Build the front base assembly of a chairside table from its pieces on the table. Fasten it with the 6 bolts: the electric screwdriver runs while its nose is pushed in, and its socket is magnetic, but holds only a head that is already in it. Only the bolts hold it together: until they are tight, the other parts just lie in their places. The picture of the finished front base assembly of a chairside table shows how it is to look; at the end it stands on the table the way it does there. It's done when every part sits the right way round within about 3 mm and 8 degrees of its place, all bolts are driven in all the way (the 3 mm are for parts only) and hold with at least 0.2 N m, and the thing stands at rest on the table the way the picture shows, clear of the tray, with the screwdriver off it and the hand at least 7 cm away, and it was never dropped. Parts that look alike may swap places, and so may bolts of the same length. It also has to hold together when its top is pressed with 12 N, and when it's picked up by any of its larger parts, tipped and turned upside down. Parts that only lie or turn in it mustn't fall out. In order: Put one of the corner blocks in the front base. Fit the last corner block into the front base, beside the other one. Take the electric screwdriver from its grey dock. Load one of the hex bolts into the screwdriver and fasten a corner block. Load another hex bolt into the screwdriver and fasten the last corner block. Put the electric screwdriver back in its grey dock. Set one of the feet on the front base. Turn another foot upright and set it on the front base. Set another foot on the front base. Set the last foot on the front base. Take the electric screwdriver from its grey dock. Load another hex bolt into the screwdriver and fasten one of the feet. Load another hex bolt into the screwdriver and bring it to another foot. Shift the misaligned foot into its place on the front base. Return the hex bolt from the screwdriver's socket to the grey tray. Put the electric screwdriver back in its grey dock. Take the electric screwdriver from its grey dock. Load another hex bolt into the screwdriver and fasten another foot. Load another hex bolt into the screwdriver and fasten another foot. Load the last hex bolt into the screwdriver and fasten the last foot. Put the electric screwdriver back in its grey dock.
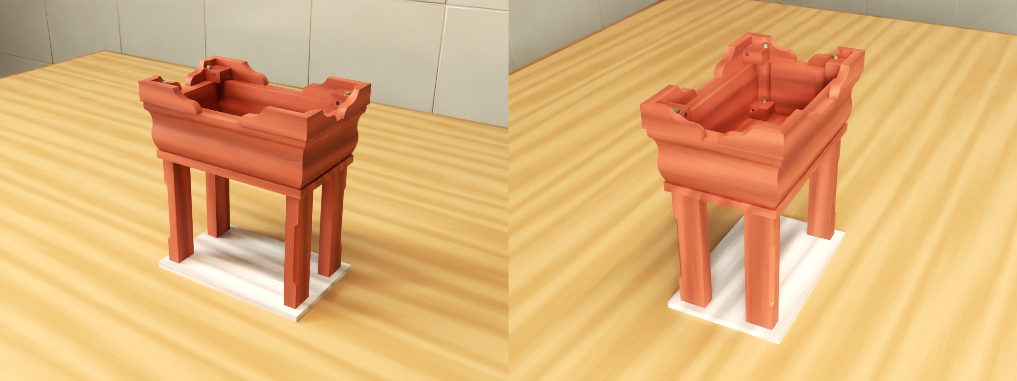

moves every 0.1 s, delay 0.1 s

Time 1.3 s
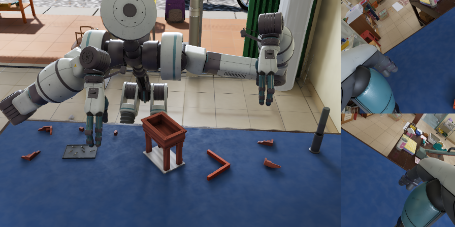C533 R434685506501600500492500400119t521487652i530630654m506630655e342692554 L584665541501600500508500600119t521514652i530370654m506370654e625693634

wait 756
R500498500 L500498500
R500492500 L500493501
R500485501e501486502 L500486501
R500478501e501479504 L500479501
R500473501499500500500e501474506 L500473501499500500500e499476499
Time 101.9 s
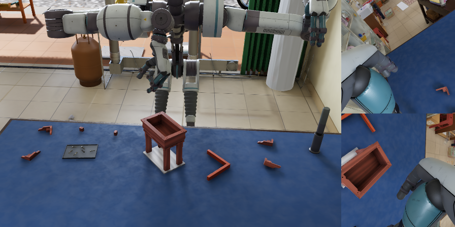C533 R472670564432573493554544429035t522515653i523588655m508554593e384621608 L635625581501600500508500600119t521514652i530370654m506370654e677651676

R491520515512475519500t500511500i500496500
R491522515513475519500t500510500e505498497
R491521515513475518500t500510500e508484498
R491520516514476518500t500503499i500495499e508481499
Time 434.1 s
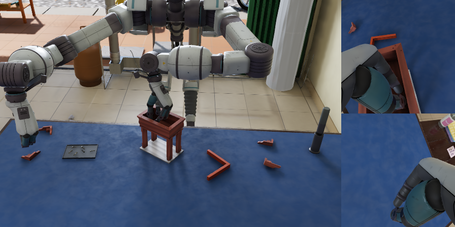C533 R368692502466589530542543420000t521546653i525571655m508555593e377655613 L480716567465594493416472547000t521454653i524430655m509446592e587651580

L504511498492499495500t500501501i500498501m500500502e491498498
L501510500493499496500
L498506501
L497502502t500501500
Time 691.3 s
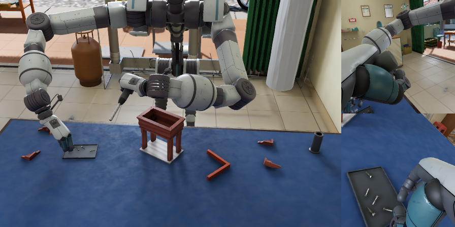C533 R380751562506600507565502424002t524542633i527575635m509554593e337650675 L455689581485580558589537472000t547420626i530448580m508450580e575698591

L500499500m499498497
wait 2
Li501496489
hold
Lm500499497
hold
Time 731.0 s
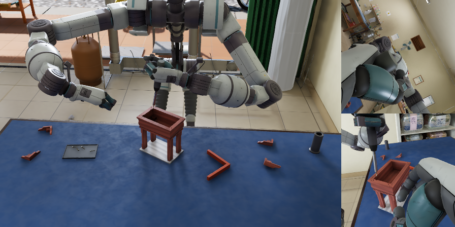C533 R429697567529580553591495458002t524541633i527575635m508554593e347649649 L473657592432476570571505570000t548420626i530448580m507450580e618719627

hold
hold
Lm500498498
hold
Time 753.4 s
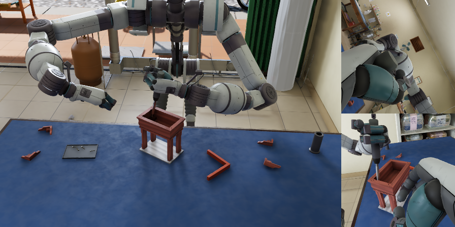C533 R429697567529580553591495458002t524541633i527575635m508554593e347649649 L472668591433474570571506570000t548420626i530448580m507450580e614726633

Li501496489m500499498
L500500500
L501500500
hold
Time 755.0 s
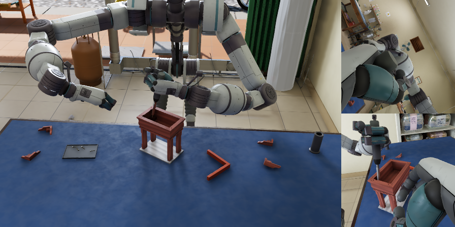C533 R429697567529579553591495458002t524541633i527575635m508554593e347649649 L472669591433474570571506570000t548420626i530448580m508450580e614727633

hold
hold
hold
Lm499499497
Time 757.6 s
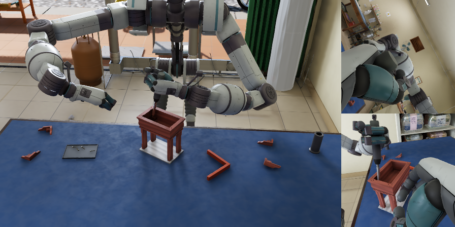C533 R429697567529579553591495458002t524541633i527575635m508554593e347649649 L472669591433474570571506570000t548420626i530448580m508450580e614727633

hold
hold
Lm500499498
hold
Lm501499498
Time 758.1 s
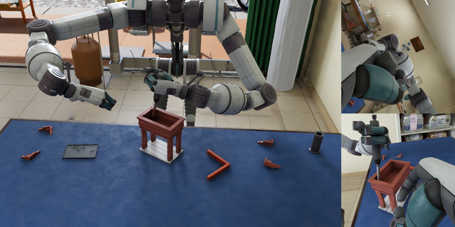C533 R429697567529579553591495458002t524541633i527575635m508554593e347649649 L472669591433474570571506570000t548420626i530448580m507450580e614727633

hold
hold
hold
L498500501499500499500
L496500503498500498500
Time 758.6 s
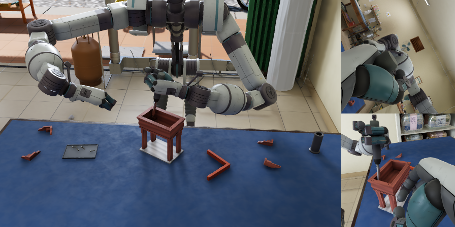C533 R429697567529579553591495458002t524541633i527575635m508554593e347649649 L472669591433474570571506570000t548420626i530448580m508450580e614727633

L495500504498500497500
L496500503498500497500
L496500503498500497500
L495500504497500497500
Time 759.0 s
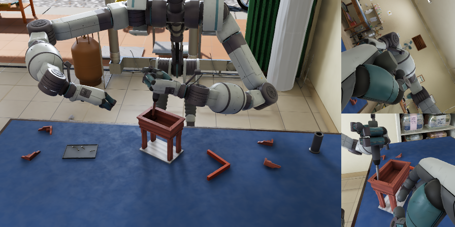C533 R429697567529579553591495458002t524541633i527575635m508554593e347649649 L470669592433478570571505570000t548420626i530448580m508450580e615725631

L495501504497500496500
L495501504497500496500
L495501503498500497500m500499497
L495501503498500497500
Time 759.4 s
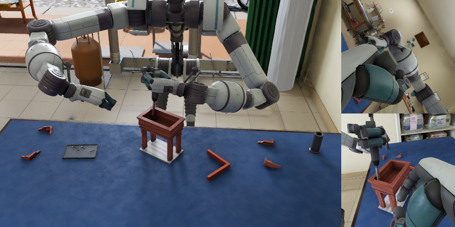C533 R429697567529579553591495458002t524541633i527575635m508554593e347649649 L468670594432482571572505570000t548420626i530448580m508450580e616722629

L495501503497500497500
L496501503497500497500m499499498
L496501503497500496500
L497501503
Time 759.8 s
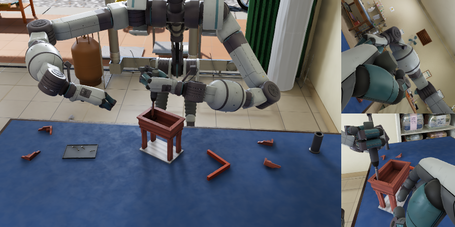C533 R429697567529579553591495458002t524541633i527575635m508554593e347649649 L466671595431487572572504569000t548420626i530448580m507450580e616720627

L497501503498500497500
L496503503498500497500m500499498e505490493
L496502503497500497500
L497502503
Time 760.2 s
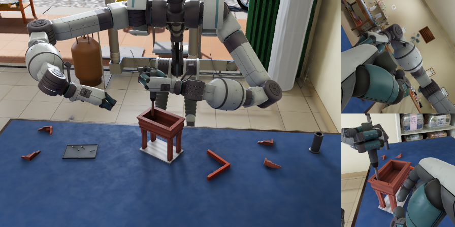C533 R429697567529579553591495458002t524541633i527575635m508554593e347649649 L465672596431490572572503569000t548420626i530448580m507450580e617717625

L498502502499500498500m501499498
hold
hold
hold
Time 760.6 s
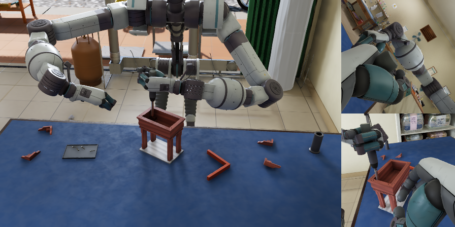C533 R429697567529579553591495458002t524541633i527575635m508554593e347649649 L464673596431491572572503569000t548420626i530448580m508450580e618717624

hold
hold
hold
Lm500499497
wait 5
Lm499499498
hold
hold
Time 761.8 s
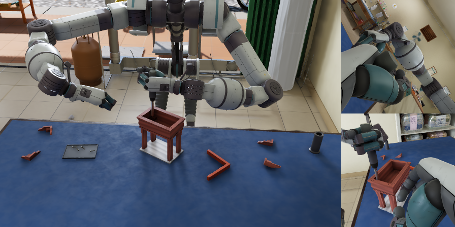C533 R429697567529579553591495458002t524541633i527575635m508554593e347649649 L464673596431491572572503569000t548420626i530448580m507450580e618717624

hold
hold
hold
Lm501499497
hold
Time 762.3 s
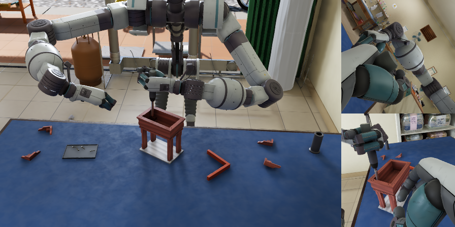C533 R429697567529579553591495458002t524541633i527575635m508554593e347649649 L464673596431491572572503569000t548420626i530448580m507450580e618717624

hold
hold
hold
Lm500499498
hold
hold
Li502496489
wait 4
Li501496489
hold
hold
Lm499499497
hold
hold
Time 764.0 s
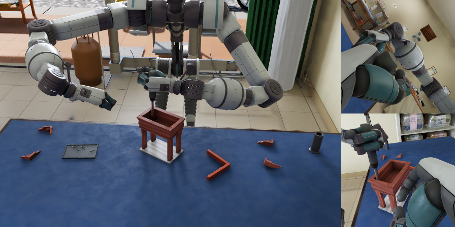C533 R429697567529579553591495458002t524541633i527575635m508554593e347649649 L464673596431491572572503569000t548420626i530448580m507450580e618717624

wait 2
Lm500499498
hold
L500500501
L499500501m501499498
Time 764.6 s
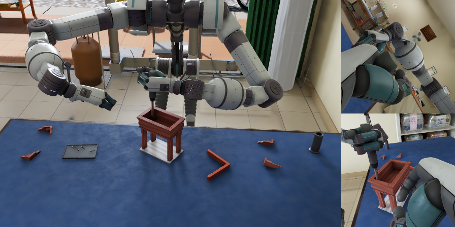C533 R429697567529579553591495458002t524541633i527575635m508554593e347649649 L464673596431491572572503569000t548420626i530448580m507450580e618717624

hold
hold
hold
hold
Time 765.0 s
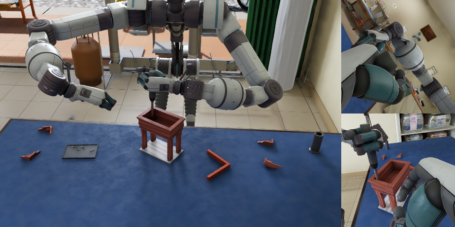C533 R429697567529579553591495458002t524541633i527575635m508554593e347649649 L464673597431492572572503569000t548420626i530448580m508450580e617717624

hold
hold
hold
Lm500499497
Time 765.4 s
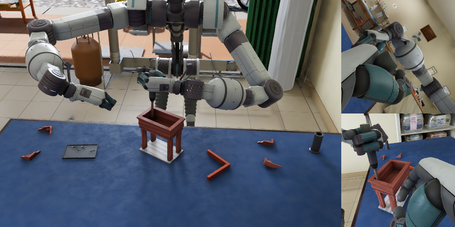C533 R429697567529579553591495458002t524541633i527575635m508554593e347649649 L464673597431492572572503569000t548420626i530448580m508450580e617717624

Li501496489
Lm499499497
hold
hold
Lt497489492
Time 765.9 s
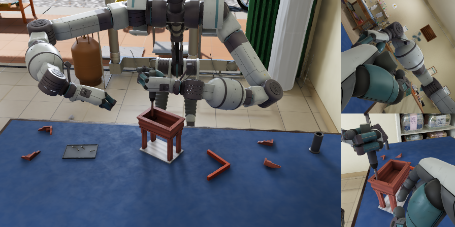C533 R429697567529579553591495458002t524541633i527575635m508554593e347649649 L464673597431491572572503569000t548420626i530448580m507450580e617717624

Lm500499498
hold
hold
hold
hold
hold
Lm501499498
Lt496490492
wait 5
Lm500499497
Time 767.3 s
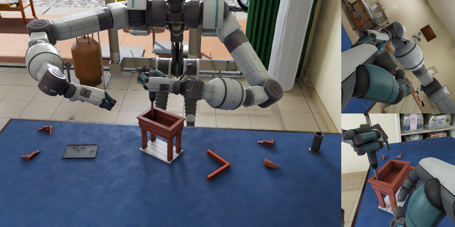C533 R429697567529579553591495458002t524541633i527575635m508554593e347649649 L464673597431491572572503569000t548420626i530448580m508450580e617717624

hold
Lm499499497
hold
hold
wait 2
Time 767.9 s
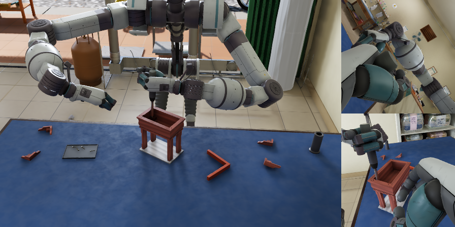C533 R429697567529579553591495458002t524541633i527575635m508554593e347649649 L464673597431491572572503569000t548420626i530448580m508450580e617717624

hold
hold
Lm500499498
hold
hold
hold
Lm501500498
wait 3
L501500499500500500500
L502501499500500501500m500499498
L501502500
L500502501
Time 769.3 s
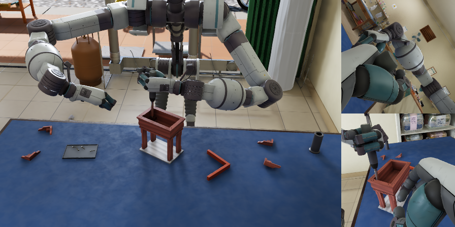C533 R429697567529579553591495458002t524541633i527575635m508554593e347649649 L464673596431490572572503569000t548420626i530448580m508450580e617718625

L499502501
L499503501
L498505501m499499497
L499506501t495490492
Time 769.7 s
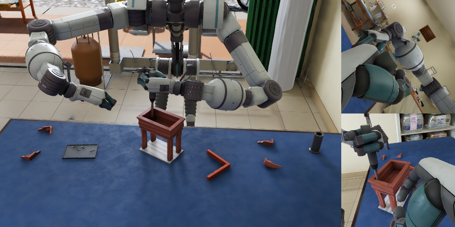C533 R429697567529580553591495458002t524541633i527575635m508554593e347649649 L464674597431491572572504569000t548420626i530448580m508450580e617718625

L499505500
L499504500
hold
R500500499 L500504500
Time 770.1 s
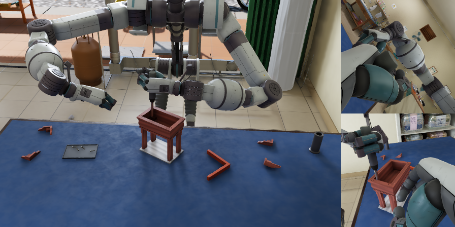C533 R429697567529580553591495458002t524541633i527575635m508554593e347649649 L464675597431492572572504569000t547420625i530448580m507450580e617718625

hold
L500504499
Li500496489m500499498
hold
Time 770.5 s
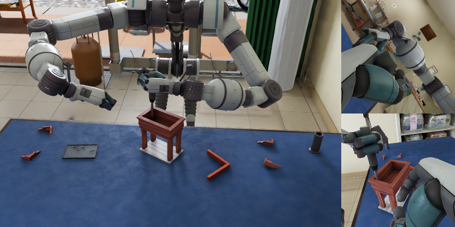C533 R429697567529580553591495458002t524541633i527575635m508554593e347649649 L464675597431493572572504569000t547420625i530448580m507450580e617718625

hold
Lt496490492
hold
Li501496489
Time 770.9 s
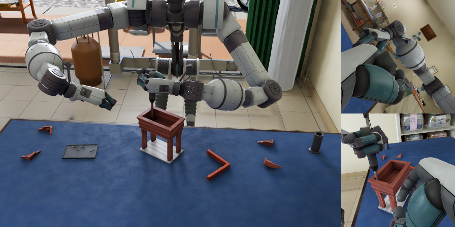C533 R429697567529580553591495458002t524541633i527575635m508554593e347649649 L464675597431493572572504569000t547420625i530447580m507450581e617718625

Lm501499497
hold
hold
L500503500t496490493m500499497
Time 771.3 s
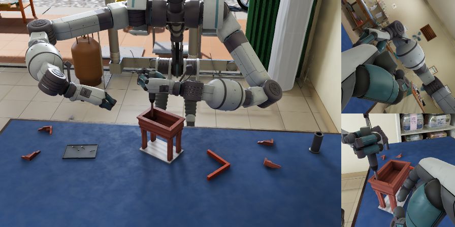C533 R429697567529580553591495458002t524541633i527575635m508554593e347649649 L464675597431492572572504569000t547420625i530448580m508450580e617718625

L500504500
hold
hold
hold
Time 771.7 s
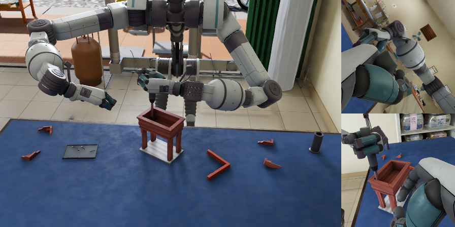C533 R429697567529580553591495458002t524541633i527575635m508554593e347649649 L464675597431493572572504569000t547420626i530448580m508450580e617718625

L501503499
Lm499499497
L500504499i501496489
hold
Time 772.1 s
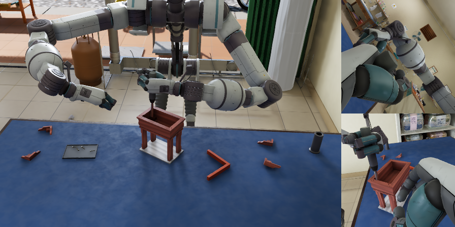C533 R429697567529580553591495458002t524541633i527575635m508554593e347649649 L464675597431492572572504569000t547420626i530448580m507450580e617718625

L499504499502500501500t497490492
hold
Lm500499497
hold
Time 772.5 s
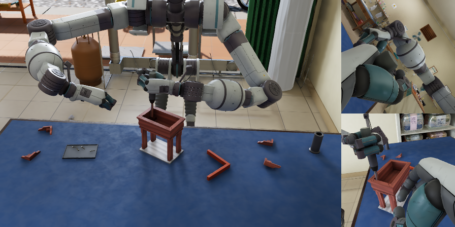C533 R429697567529580553591495458002t524541633i527575635m508554593e347649649 L464676597431492572572504569000t548420626i530448580m507450580e617718625

hold
hold
hold
hold
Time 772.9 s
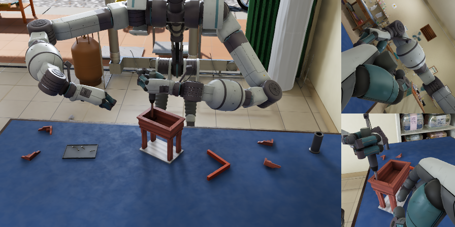C533 R429697567529580553591495458002t524541633i527575635m508554593e347649649 L464676597431492572572504569000t548420626i530448580m507450580e617718625

hold
Lt496490492
Lm501499497
L501504500
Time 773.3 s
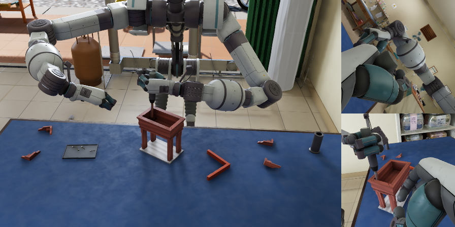C533 R429697567529580553591495458002t524541633i527575635m508554593e347649649 L464676597431492572572504569000t548420625i530448580m507450580e617718625

hold
Li502497489
hold
Lm500499497
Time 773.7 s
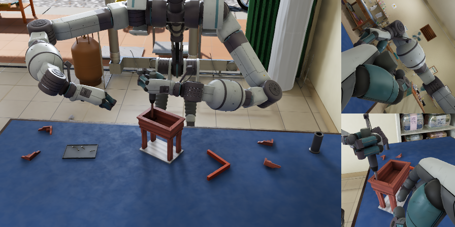C533 R429697567529580553591495458002t524541633i527575635m508554593e347649649 L464676597431492572572504569000t548420625i530448580m508450580e617719626

L499503499t496490493
Li501496490m499499497
hold
L500504500
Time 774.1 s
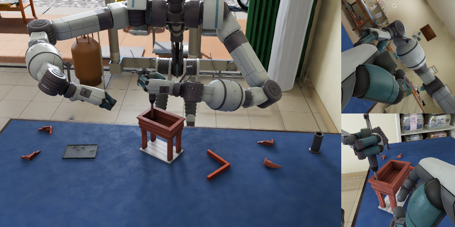C533 R429697567529580553591495458002t524541633i527575635m508554593e347649649 L464676597431492572572504569000t548420626i530448580m508450580e617719626

hold
hold
L500503499i500496490
Lm500500497
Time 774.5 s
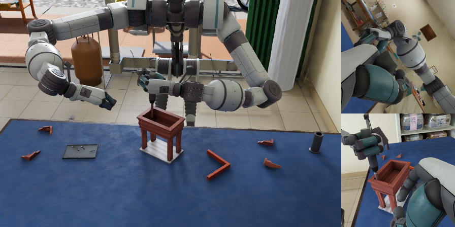C533 R429697567529580553591495458002t524541633i527575635m508554593e347649649 L464676597431492572572504569000t548420626i530447580m507449581e617719626

hold
Li501497489
hold
hold
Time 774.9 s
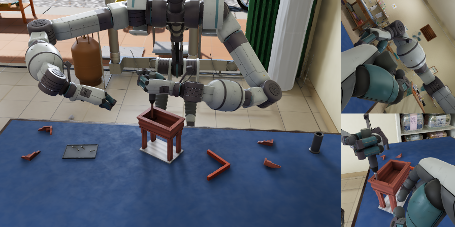C533 R429697567529580553591495458002t524541633i527575635m508554593e347649649 L464676597431492572572504569000t548420626i530447580m507450580e617719626

hold
hold
hold
hold
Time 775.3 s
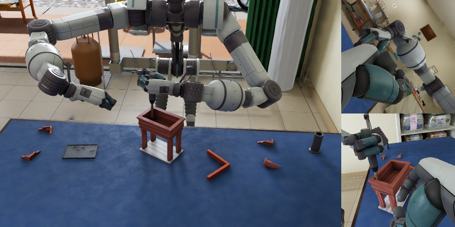C533 R429697567529580553591495458002t524541633i527575635m508554593e347649649 L464676597431492572572504569000t548420626i530447580m507450580e617719626

hold
Li501498489
L505500496503500503500
L513495490506500508500
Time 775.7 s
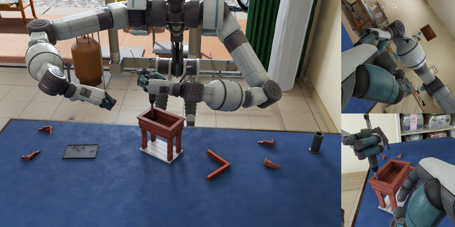C533 R429697567529580553591495458002t524541633i527575635m508554593e347649649 L464676597431492572572504569000t548420626i530447580m507450580e617719626

L518493486509500511500
L519495486510500512500
L519496486509500512500
L519498486508500511500
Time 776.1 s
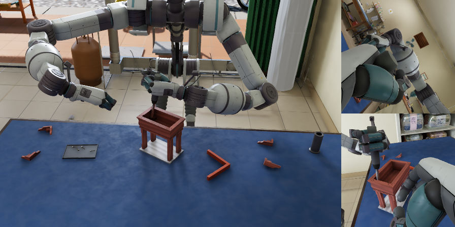C533 R429697567529580553591495458002t524541633i527575635m508554593e347649649 L471673592433475570571506570000t548420626i530448580m507450580e613729636

L519499486508500511500m501500497e488520521
L519500487508500511500i500497489
L516500490506500509500
L508499495
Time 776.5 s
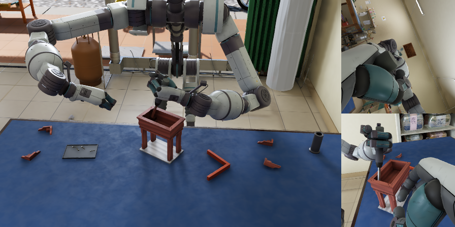C533 R429697567529580553591495458002t524541633i527575635m508554593e347649649 L479672586438458566570509571000t548420626i530448580m508450580e608737644

L502496498m500499497
L501494499t496490493
L502492498i501497489
L503489498
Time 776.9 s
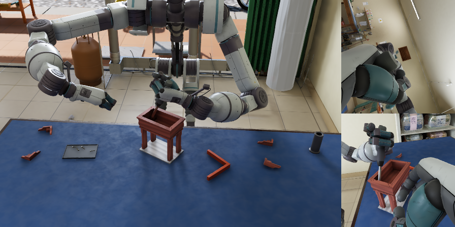C533 R429697567529579553591495458002t524541633i527575635m508554593e347649649 L480670585439455566570510571000t547420626i530448580m508450580e608737644

L502489498
hold
Lm500499498
hold
